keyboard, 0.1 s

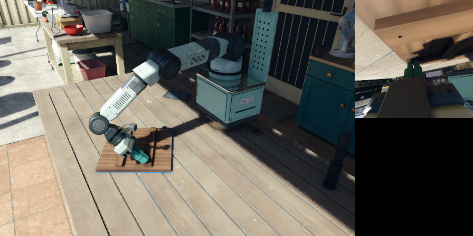R -129 688 886, 69 72 -1, 1 1 100, 6. Camera 729, 0 49 87, 100 0 0

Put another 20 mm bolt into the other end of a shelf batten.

> x6
